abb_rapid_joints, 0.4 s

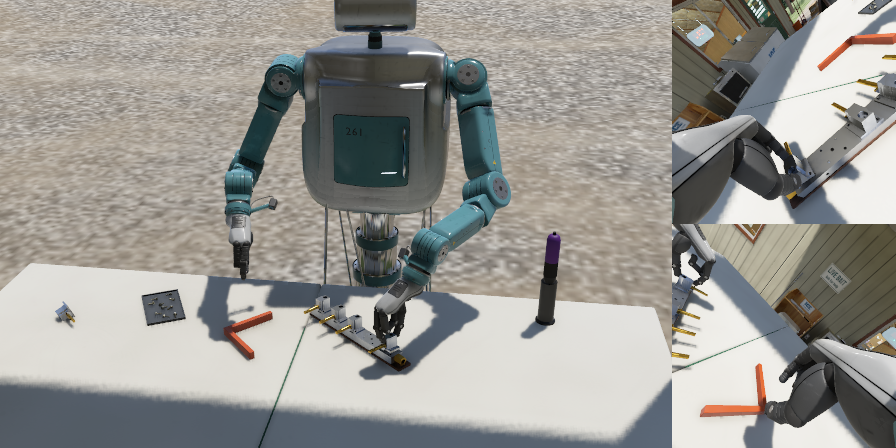R joints -2 26 -4 119 22 -60 6, 450 -266 902, 21 4 -98, 96 18 21, 19, tips 15 23 124, 16 71 125, 6 44 74. L joints 39 15 -40 68 41 -52 -14, 558 103 827, 1 -1 -100, -77 64 -1, 13, tips 15 -28 124, 15 -67 125, 7 -45 63. Torso joints 379. Base. Camera 2077 272 1841, -89 -17 -43, -18 98 -2
T_ROB_R: MoveAbsJ [-1.8,25.9,-3.6,119.4,21.8,-59.8,6.3], vmax, fine, tool0;
T_ROB_R: g_MoveTo 19.1;
T_ROB_R: Set_thumb [15.3,23.3,124.1];
T_ROB_R: Set_index [15.9,71.1,124.8];
T_ROB_R: Set_middle [5.9,43.6,74.4];
T_ROB_L: MoveAbsJ [39.0,15.3,-39.8,68.4,40.7,-52.5,-14.4], vmax, fine, tool0;
T_ROB_L: g_MoveTo 12.7;
T_ROB_L: Set_thumb [14.8,-28.1,124.2];
T_ROB_L: Set_index [15.2,-66.7,125.2];
T_ROB_L: Set_middle [6.8,-44.8,62.6];
Set_torso [378.9];
Set_base [0.0,0.0,0.0];

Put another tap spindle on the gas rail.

T_ROB_R: g_MoveTo 19.4;
T_ROB_R: Set_thumb [15.5,23.9,124.1];
T_ROB_R: Set_index [15.8,70.3,124.7];
T_ROB_R: Set_middle [5.7,43.6,75.1];
T_ROB_L: MoveAbsJ [38.6,15.4,-38.4,66.8,44.1,-51.1,-15.8], vmax, fine, tool0;
T_ROB_L: g_MoveTo 0.0;
T_ROB_L: Set_thumb [15.4,-40.1,121.2];
T_ROB_L: Set_index [17.2,-55.7,122.5];
T_ROB_L: Set_middle [6.8,-44.8,62.5];
